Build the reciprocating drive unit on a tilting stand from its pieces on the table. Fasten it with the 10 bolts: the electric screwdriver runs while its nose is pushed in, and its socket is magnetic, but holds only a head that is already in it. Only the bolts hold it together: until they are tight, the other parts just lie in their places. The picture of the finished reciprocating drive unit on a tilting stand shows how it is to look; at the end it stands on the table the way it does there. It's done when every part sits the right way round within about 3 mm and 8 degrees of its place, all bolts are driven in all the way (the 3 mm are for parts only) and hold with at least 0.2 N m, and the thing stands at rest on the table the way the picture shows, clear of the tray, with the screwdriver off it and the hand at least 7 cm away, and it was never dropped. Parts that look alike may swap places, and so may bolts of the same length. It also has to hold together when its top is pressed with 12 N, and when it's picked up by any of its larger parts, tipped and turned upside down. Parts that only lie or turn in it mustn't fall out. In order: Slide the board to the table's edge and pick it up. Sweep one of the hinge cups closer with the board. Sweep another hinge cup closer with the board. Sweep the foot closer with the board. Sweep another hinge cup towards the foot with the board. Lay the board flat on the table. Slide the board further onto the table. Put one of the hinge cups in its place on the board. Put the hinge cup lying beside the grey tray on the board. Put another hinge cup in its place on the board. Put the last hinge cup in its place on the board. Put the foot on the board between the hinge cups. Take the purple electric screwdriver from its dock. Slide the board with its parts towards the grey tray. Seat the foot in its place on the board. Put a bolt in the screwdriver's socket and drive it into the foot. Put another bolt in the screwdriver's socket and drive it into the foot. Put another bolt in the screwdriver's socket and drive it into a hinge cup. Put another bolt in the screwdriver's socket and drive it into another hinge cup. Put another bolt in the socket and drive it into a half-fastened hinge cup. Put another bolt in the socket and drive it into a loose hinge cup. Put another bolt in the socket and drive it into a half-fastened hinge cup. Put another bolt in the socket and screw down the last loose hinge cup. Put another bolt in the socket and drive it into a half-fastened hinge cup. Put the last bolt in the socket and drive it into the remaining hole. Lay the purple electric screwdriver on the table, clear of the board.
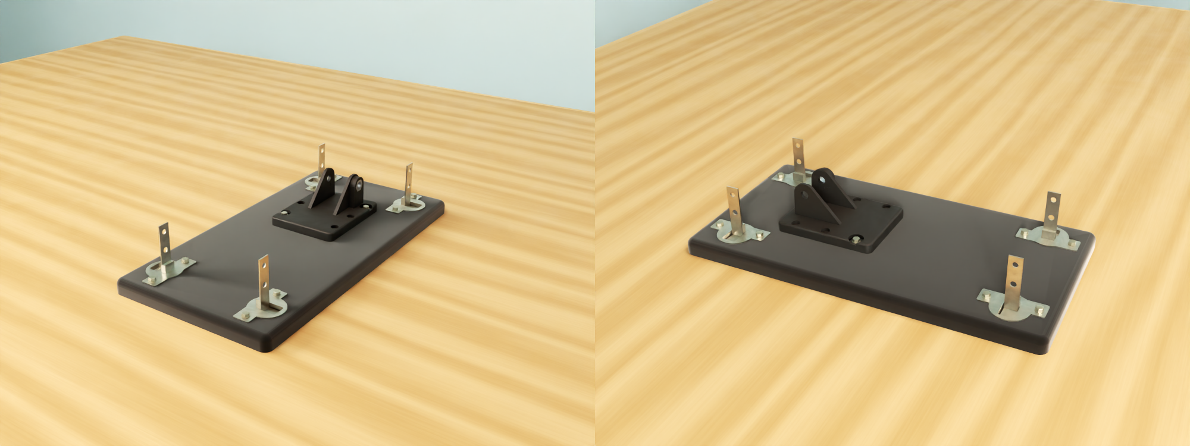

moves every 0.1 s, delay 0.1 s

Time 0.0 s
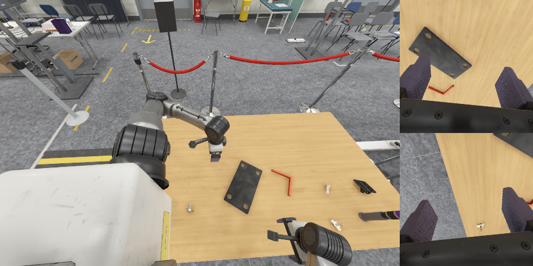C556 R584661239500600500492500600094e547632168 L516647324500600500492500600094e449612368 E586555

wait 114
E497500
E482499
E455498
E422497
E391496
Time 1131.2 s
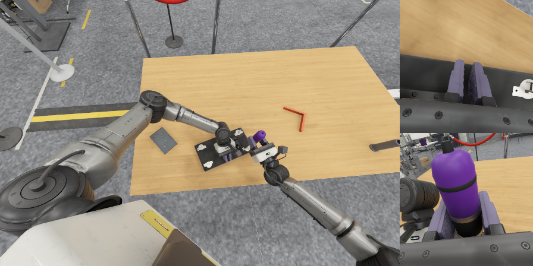C569 R561643303463499593593500537036e615605198 L538683283524577441407500462011e453615324 E534568

R500503499
R500504499
R500503500
R500502500
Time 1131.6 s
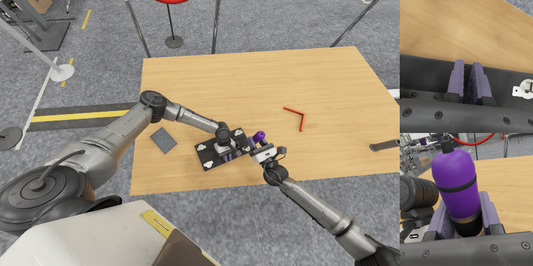C569 R560644303463499593593500537036e615606198 L538683283524577441407500462011e453615324 E534568

R500502500
R500502500
R500500499 L500500500
hold
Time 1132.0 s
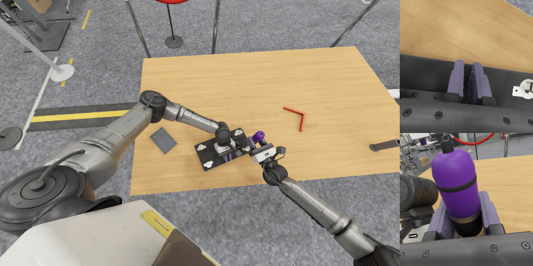C569 R560645303463499593593500537036e615606199 L538683283524577441407500462011e453615324 E534568

hold
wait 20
R501499500
hold
hold
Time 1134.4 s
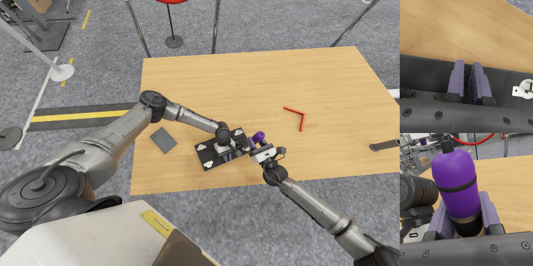C569 R561645303463499593593500537036e615606198 L538683283524577441407500462011e453615324 E534568

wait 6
R500500500
R500501500
R500502500
hold
R500501500
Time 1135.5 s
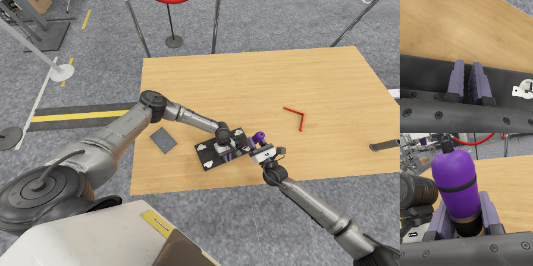C569 R560646303463499593593500537036e615606198 L537683283524577441407500462011e453615324 E534568

hold
hold
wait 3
R500501500
R500503500
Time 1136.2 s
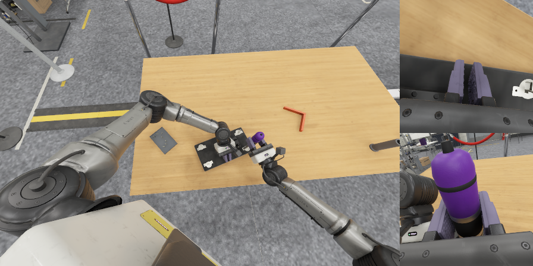C569 R560646303463499593593499537036e614607198 L538683283524577441407500462011e453615324 E534568

R500505500
R500506500
R500505500
R500504500
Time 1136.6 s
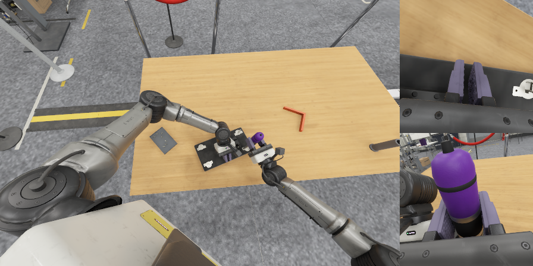C569 R560647303463499593593500537036e614607199 L538683283524577441407500462011e453615324 E534568

hold
hold
R500504499
hold
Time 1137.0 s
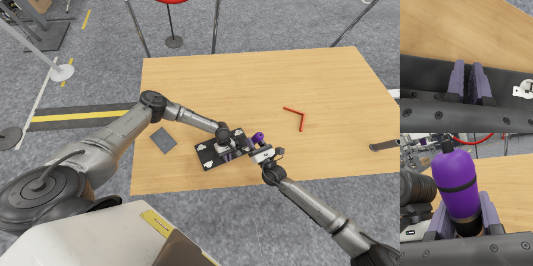C569 R561647303463499593593500537036e614607199 L538683283524577441407500462011e453615324 E534568

hold
hold
R499504500
hold
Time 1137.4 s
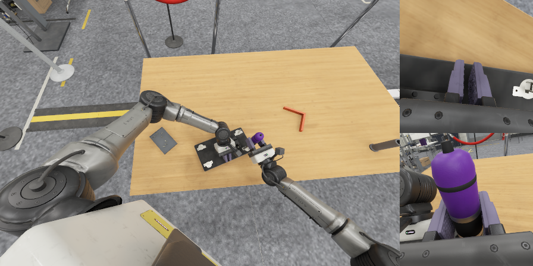C569 R561648303463499593593500537036e614607199 L538683283524577441407500462011e453615324 E534568

hold
hold
hold
R499504499
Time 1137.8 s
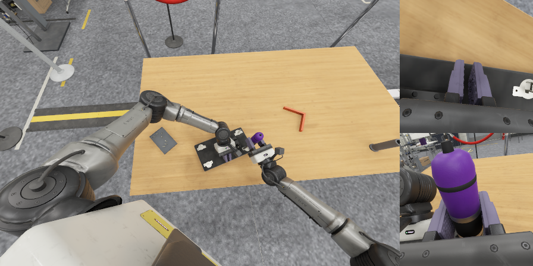C569 R561648303463499593593500537036e614607199 L538683283524577441407500462011e453615324 E534568

hold
hold
hold
hold
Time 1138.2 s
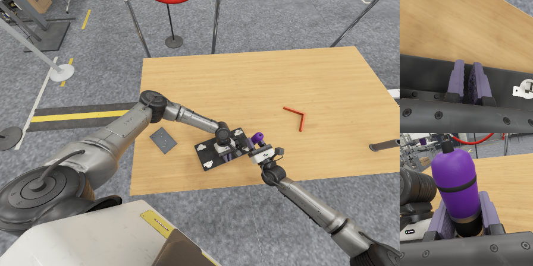C569 R561648303463499593593500537036e614608199 L538683283524577441407500462011e453615324 E534568

R500504499
hold
hold
R499504500
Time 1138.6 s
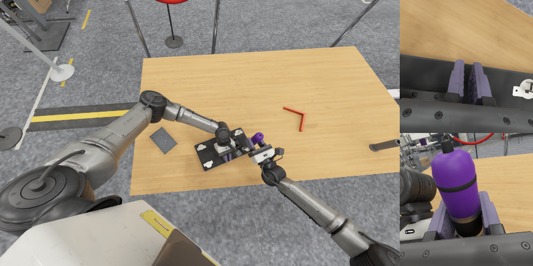C569 R561648303463499593593500537036e614608199 L538683283524577441407500462011e453615324 E534568

hold
hold
hold
R500504499
